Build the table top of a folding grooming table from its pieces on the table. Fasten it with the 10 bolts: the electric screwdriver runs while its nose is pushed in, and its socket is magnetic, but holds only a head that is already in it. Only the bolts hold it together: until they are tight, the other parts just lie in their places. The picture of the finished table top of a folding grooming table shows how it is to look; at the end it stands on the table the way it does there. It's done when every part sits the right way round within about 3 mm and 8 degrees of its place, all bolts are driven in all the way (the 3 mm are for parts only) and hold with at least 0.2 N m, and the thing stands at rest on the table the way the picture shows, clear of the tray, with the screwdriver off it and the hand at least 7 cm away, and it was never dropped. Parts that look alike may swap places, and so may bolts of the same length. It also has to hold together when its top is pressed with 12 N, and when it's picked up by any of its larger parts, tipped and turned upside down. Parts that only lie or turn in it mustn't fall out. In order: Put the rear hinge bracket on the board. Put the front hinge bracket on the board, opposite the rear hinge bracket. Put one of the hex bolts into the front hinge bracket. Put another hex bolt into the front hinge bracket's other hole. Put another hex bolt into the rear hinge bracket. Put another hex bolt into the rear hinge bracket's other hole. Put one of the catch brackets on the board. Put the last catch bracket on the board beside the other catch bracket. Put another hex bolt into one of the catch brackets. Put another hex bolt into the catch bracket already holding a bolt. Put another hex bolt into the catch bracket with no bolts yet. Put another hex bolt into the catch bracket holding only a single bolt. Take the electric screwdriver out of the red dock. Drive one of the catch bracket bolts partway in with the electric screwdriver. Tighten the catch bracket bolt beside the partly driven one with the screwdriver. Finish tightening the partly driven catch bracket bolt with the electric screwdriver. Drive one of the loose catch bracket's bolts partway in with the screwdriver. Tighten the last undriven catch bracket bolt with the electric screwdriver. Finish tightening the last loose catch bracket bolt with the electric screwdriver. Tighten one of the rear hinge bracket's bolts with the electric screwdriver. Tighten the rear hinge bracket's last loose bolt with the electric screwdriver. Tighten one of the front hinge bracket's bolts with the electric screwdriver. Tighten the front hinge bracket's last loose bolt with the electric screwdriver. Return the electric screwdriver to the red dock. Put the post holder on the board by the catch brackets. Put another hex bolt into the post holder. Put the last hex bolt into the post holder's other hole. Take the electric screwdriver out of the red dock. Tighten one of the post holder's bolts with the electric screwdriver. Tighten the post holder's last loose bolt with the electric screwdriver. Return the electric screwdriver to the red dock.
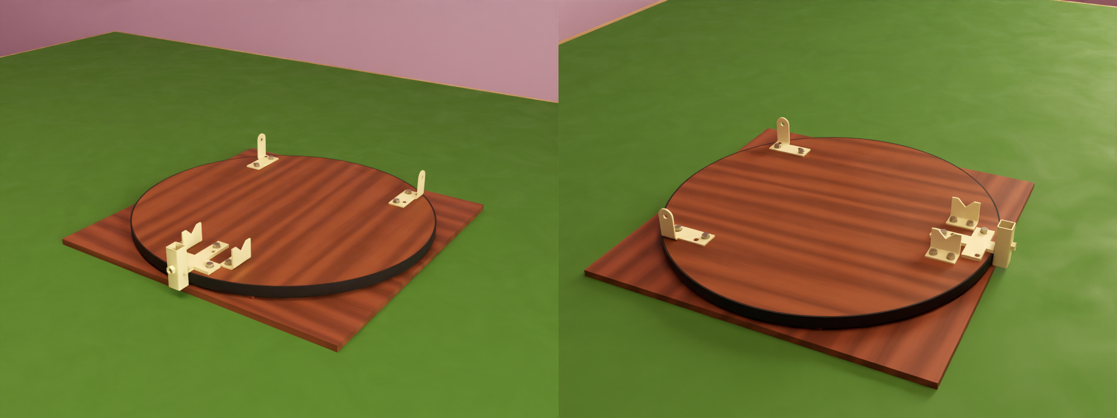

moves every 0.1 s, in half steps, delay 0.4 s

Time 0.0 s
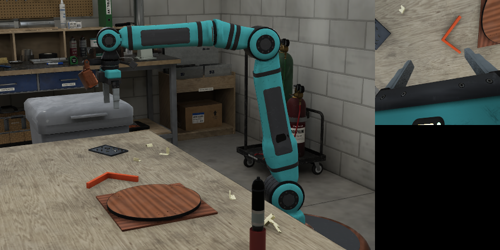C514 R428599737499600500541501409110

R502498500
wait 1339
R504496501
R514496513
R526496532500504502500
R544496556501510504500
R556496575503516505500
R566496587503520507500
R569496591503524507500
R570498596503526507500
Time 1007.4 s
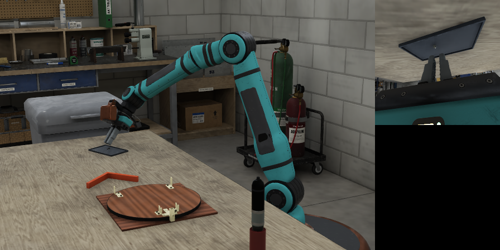C514 R409657821452576455569500427010

R504514503479500524500
R504514503482500519500
R502508502489500512500
hold
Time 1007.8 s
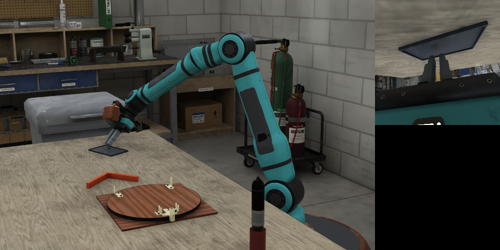C514 R409658821447567449569499427010

R502498498
R502498498500500500496
hold
R502498498500500500497
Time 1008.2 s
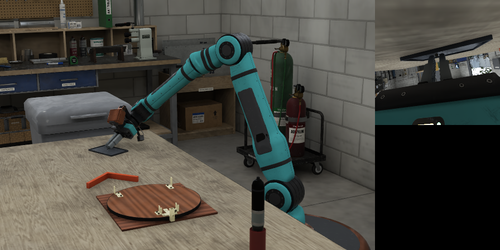C514 R410661821439555442569499427010

hold
hold
hold
hold
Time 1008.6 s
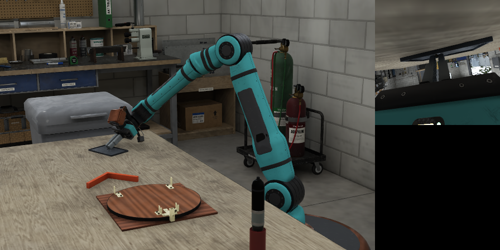C514 R410661821439553442569500427007

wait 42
R503484495500502500500
R506462489498502498500
R512440470496504491500
R520430449493508482500
R530438424493510476500
R540452404491512474500
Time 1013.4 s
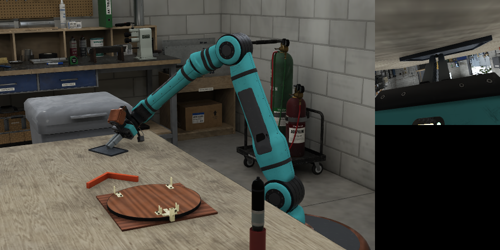C514 R410661821438553442568499427006

R546470393491514472500
R549484389491514472500
R547492389492516470500
R547494387490516467500
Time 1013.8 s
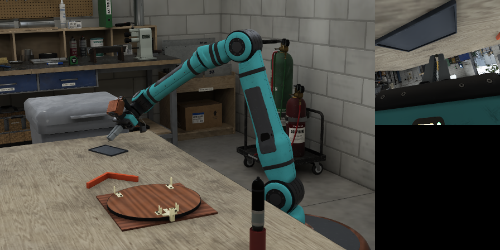C514 R413649811442558443564489424006

R546496385490518467500
R546498385490518467500
R544498384490520467500
R544496384493520466500
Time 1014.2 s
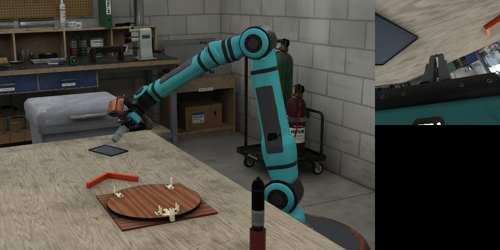C514 R422647790447565445552473419006

R546496385493522466500
R548496385493522466500
R548498385495524466500
R550498386495524464500
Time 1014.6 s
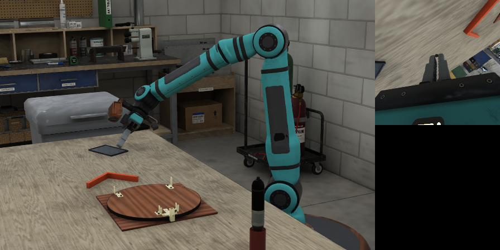C514 R429647768455572447534459415006

R550498386495524464500
R549498387497526465500
R547498387497526467500
R545498389498526467500
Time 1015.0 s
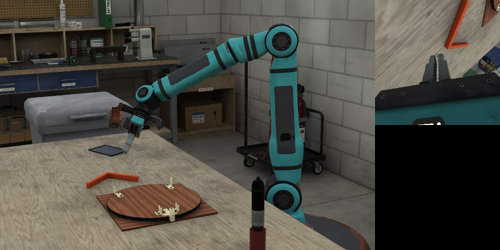C514 R437646749463578449514451414006

R545496389498526467500
R547494387498528467500
R547494387500528467500
R545494387500528467500
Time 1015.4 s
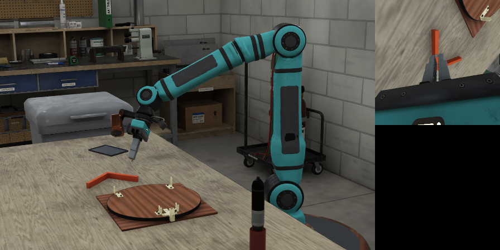C514 R446647725473584453485449416006

R543496386502528468500
R546498385502528468500
R545498387504528470500
R545498389504526470500
